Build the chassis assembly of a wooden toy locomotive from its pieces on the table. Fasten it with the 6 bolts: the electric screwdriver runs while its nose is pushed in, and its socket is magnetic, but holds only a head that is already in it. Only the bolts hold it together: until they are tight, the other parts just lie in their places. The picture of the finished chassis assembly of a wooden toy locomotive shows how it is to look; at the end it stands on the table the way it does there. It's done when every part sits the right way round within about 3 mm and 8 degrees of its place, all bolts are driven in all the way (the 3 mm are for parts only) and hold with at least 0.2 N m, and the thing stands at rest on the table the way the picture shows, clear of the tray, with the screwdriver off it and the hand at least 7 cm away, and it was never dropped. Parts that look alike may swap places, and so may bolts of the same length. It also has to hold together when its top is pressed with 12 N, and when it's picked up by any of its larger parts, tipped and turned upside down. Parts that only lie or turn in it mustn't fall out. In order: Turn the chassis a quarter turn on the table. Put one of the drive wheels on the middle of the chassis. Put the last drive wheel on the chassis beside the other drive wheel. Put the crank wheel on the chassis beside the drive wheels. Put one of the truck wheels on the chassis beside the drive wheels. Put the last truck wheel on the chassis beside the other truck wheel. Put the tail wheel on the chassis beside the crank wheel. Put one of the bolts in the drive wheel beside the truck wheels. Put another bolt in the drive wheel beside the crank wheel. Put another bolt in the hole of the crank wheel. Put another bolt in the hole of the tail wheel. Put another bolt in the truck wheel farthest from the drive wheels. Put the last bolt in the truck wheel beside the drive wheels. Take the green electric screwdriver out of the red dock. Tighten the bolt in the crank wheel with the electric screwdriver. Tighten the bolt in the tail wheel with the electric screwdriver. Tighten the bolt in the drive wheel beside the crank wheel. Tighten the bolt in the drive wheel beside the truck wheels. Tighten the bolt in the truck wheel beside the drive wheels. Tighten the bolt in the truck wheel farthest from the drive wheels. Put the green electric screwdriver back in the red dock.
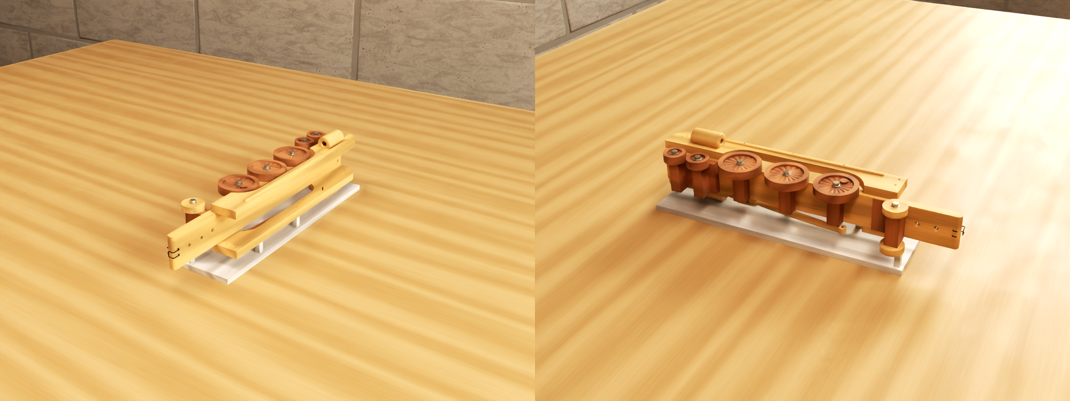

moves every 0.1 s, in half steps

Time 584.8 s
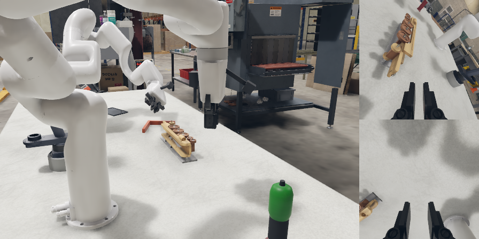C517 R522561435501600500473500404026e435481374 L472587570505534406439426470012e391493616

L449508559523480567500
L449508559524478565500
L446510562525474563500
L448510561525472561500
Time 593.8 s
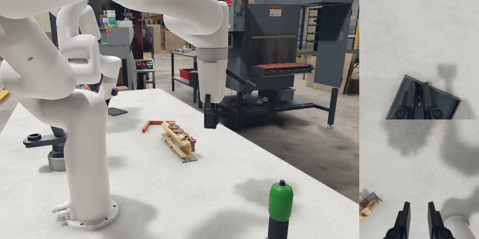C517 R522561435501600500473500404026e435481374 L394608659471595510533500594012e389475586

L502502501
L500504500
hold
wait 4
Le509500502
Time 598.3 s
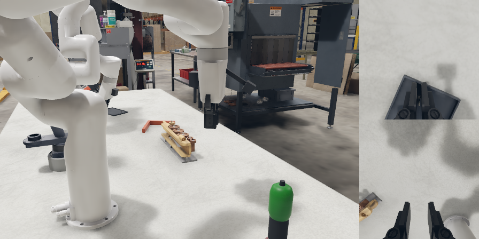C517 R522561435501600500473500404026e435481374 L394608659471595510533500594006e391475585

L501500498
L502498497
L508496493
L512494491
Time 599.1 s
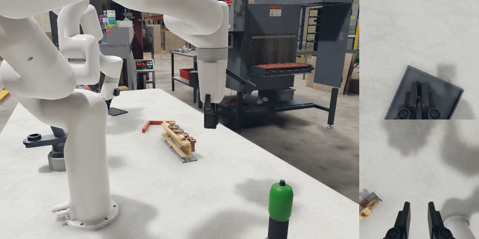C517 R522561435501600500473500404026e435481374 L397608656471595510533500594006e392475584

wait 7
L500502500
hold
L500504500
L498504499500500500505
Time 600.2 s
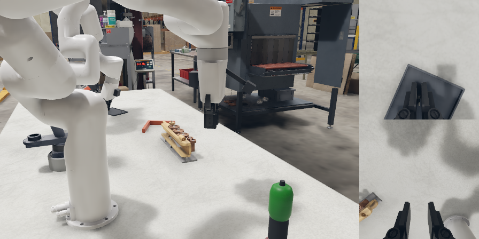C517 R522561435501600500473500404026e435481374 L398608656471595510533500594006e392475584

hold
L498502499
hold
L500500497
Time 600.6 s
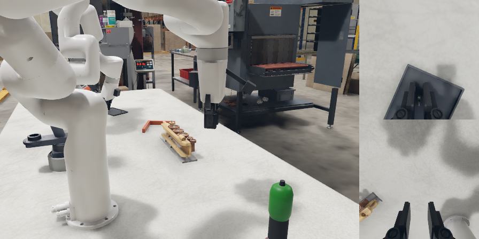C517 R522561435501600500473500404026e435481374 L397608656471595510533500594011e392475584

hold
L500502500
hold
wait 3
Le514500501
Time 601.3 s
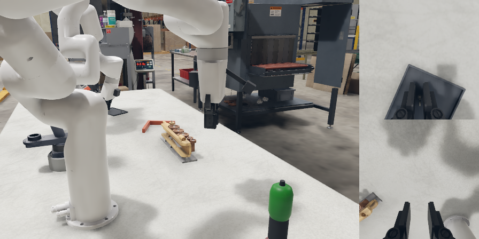C517 R522561435501600500473500404026e435481374 L397608656471595510533500594012e392475584

hold
hold
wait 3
L500500500
L500498500
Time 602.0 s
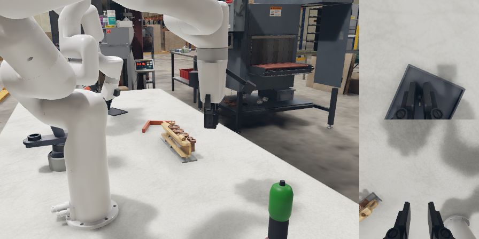C517 R522561435501600500473500404026e435481374 L397608656471595510533500594012e393475583

L500490500498500499500
L499484502498500496505
L498480503495500486500
L497482500491498476500
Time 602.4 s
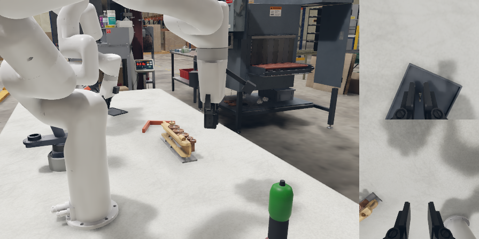C517 R522561435501600500473500404026e435481374 L397605656477597507533501594015e392474581

L496482502488498469500
L497486500489500467500
L497488500492500474500
L499492502496500482500
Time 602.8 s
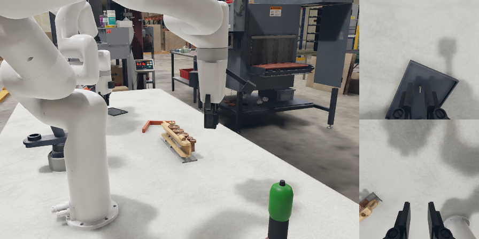C517 R522561435501600500473500404026e435481374 L396602656496600501532501595017e390473578

L502498501
hold
L500500500
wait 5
L500500500498500499500
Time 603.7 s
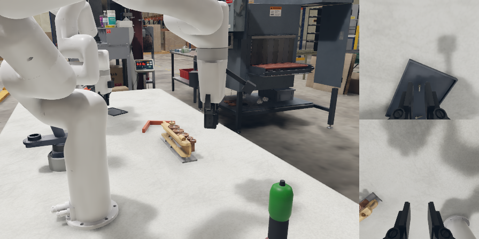C517 R522561435501600500473500404026e435481374 L397602657499600500533500594017e389473578

hold
hold
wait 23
L500502500500500500495
L500506500
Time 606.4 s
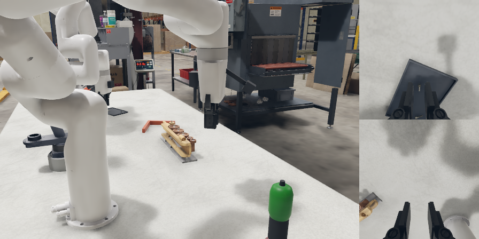C517 R522561435501600500473500404026e435481374 L397602657500600499533501594015e390473578

L500514500
L500520500503502500500
L500524500
L500522500
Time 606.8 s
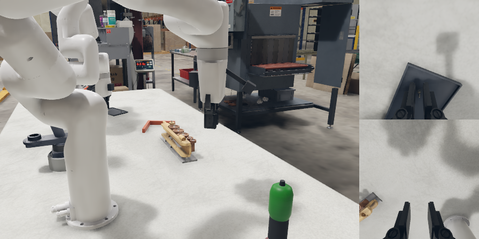C517 R522561435501600500473500404026e435481374 L397606657500600500534500594012e390474581

L500516500
L500512500
hold
hold
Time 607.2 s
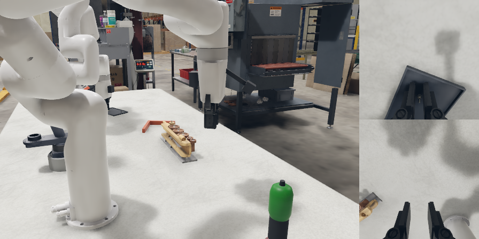C517 R522561435501600500473500404026e435481374 L397608657500600500534500594012e391475584

hold
L500500500
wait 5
L500502500
L500504500
hold
L500502500
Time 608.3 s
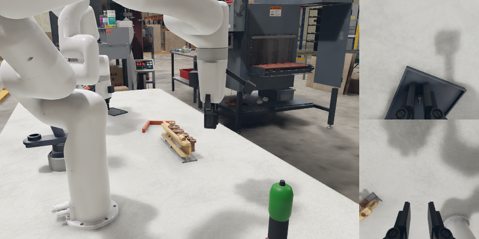C517 R522561435501600500473500404026e435481374 L397609657500600501534499594012e391475584

L500502500
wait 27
L500502500500500500495
hold
L500500500
hold
hold
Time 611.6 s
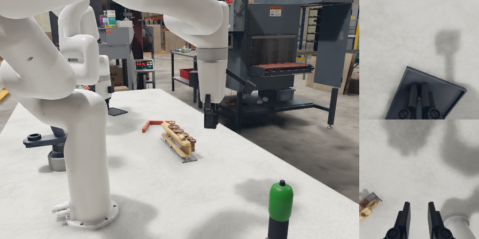C517 R522561435501600500473500404026e435481374 L397609657500600500534500594007e391475584

hold
L500500500500500500497
hold
hold
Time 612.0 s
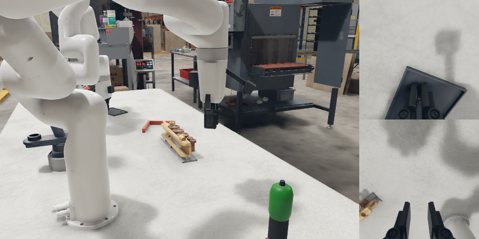C517 R522561435501600500473500404026e435481374 L397609657500600500534500594006e391475584

hold
hold
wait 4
Le513500500
hold
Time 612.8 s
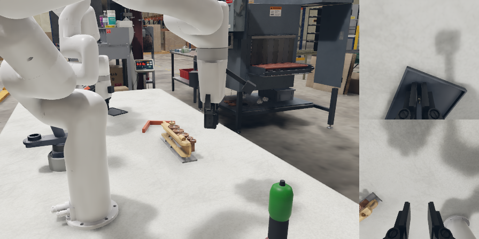C517 R522561435501600500473500404026e435481374 L396609656500600500534500594006e392475584

hold
L499500502
hold
hold
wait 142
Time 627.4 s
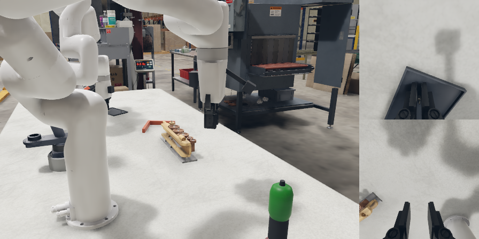C517 R522561435501600500473500404026e435481374 L396609657500600500534500594006e393475584

L500494500
L501486498500502500500
L502472497499506502500
L504460491496514502500
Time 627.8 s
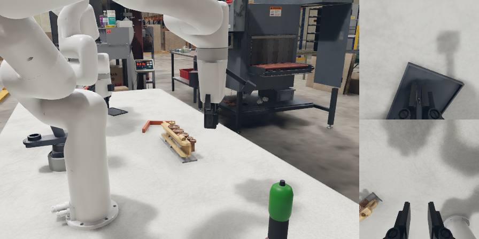C517 R522561435501600500473500404026e435481374 L397606656500600500535500594006e392474581

L512442484492526501500
L520432473488540503500
L530424460485552504500
L538424446480562503500
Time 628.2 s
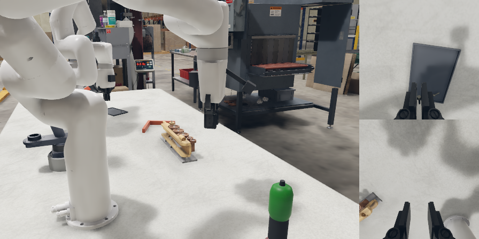C517 R522561435501600500473500404026e435481374 L401591649496600492563508577006e386472569

L544428441477566501500
L549432437476568499500
L550440433472568497500
L552448429474566495500
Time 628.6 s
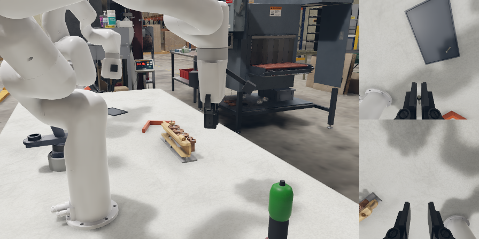C517 R522561435501600500473500404026e435481374 L411577636491597479591517537006e381472560

L554458423472564494500
L557464420470564490500
L556472417470564487500
L559478417469564485500
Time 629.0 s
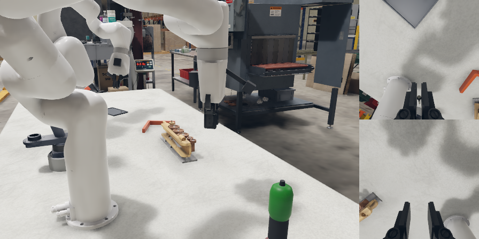C517 R522561435501600500473500404026e435481374 L423570619485593467599512489006e378472557

L563486415468562483500
L567492410466562482500
L564494410467558481500
L564496410467558478500
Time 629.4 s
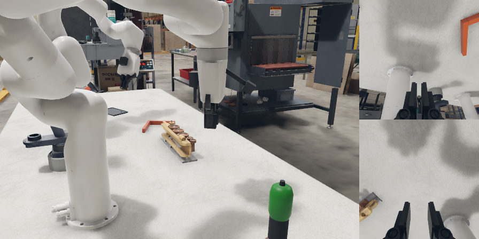C517 R522561435501600500473500404026e435481374 L434568603480587456587496452006e380472560

L566496412466556475500
L566496414465556474500
L563500415463554473500
L564502413461554469500
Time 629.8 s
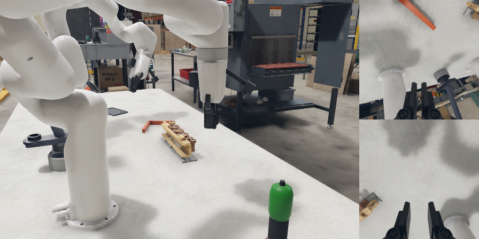C517 R522561435501600500473500404026e435481374 L449568583473578444554464424006e386472564

L558502416461550469500
L560498413461550466500
L560498413461546466500
L561498411460544463500
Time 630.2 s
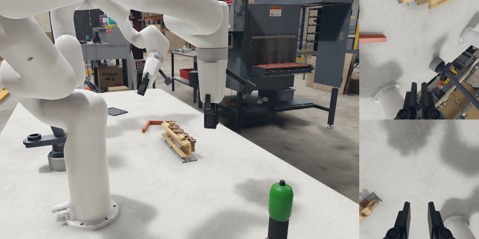C517 R522561435501600500473500404026e435481374 L460567568470569435519437424006e396472568

L560502413460542463500
L562502416460542460500
L561504418458540459500
L564504418457538458500
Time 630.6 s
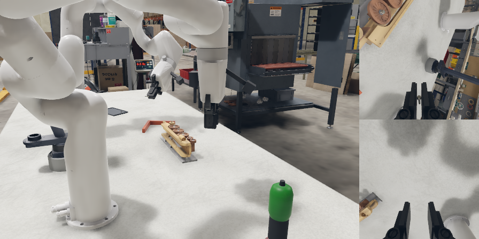C517 R522561435501600500473500404026e435481374 L472568550466558426477419446006e408475570

L561502418457534458500
L561500418458532456500
L559504414457530453500
L561506418457528453500
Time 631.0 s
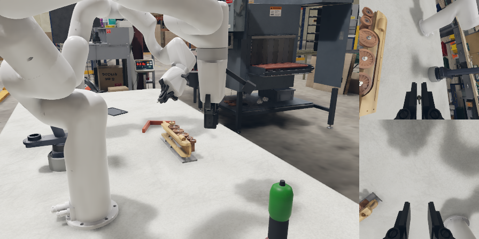C517 R522561435501600500473500404026e435481374 L485568533462546420442421482006e421480571

L564510418456526452500
L562514416456524452500
L561520418456522452500
L561524418456520452500
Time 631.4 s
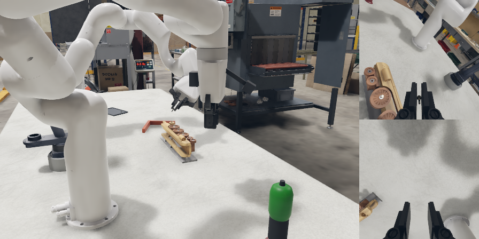C517 R522561435501600500473500404026e435481374 L499571513459531414416449521006e435490573

L562530419455518449500
L560536423455514449500
L550540433461510456500
L541542445468508466500
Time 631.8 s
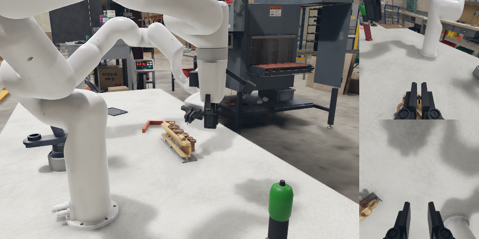C517 R522561435501600500473500404026e435481374 L509577499458519411409485539006e449506573

L527536467479504477500
L514532481488500486500
L506524492495498494500
L502516497
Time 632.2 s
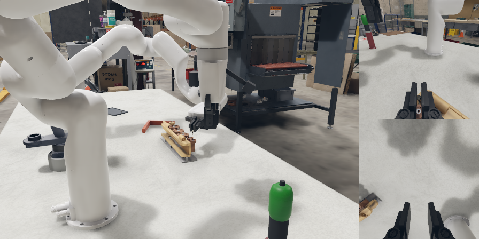C517 R522561435501600500473500404026e435481374 L513584494458514410409500542006e455514572

hold
L499502502500500500500
hold
hold
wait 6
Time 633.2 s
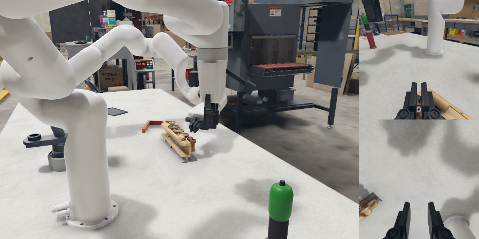C517 R522561435501600500473500404026e435481374 L513585494458515410409500542006e455515573

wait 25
L500502500
L501506498500500497500
L501512498498500496500
L500514500496500495500
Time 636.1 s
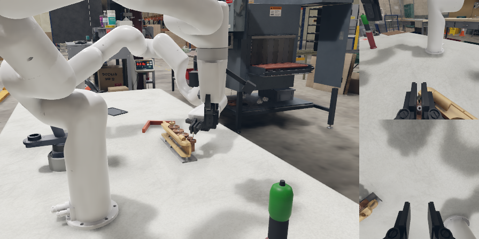C517 R522561435501600500473500404026e435481374 L513586494459515410409502542006e455515573

L500514500498500496500
L500512500
L498510499500500497500
hold
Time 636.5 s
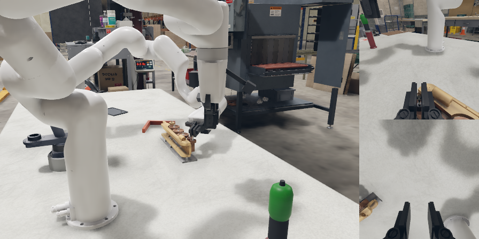C517 R522561435501600500473500404026e435481374 L513589494459515410409505542006e456517573

hold
hold
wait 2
Le498506519
hold
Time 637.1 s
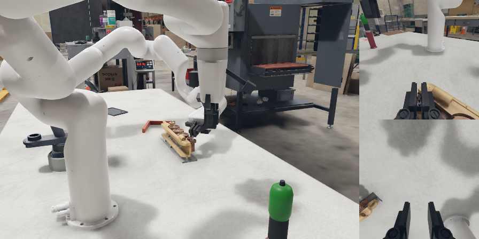C517 R522561435501600500473500404026e435481374 L513589494459515410409505542006e455517574

hold
hold
hold
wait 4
L500502500
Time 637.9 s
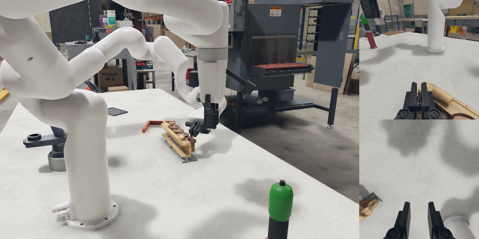C517 R522561435501600500473500404026e435481374 L513589494459515410409505542006e455517575

L500504500
hold
L500504500
L500504500
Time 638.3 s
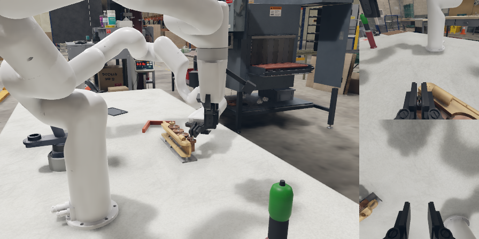C517 R522561435501600500473500404026e435481374 L513589494459515410409505542006e456518575

L500504500
L500504500
L500504500
hold
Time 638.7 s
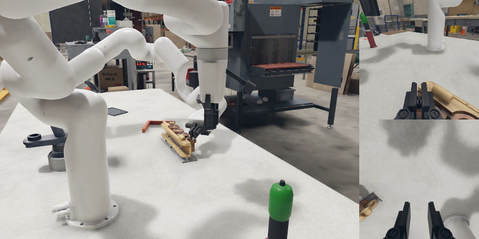C517 R522561435501600500473500404026e435481374 L513590494459515410409505542006e456519575

L500502500
L500504500
L498504499
L498504499
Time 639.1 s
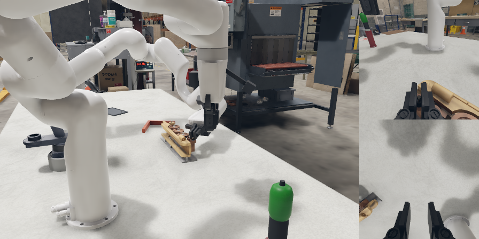C517 R522561435501600500473500404026e435481374 L513591494459515410409505542006e456519575

L500504500
L500504500
L500504500
hold
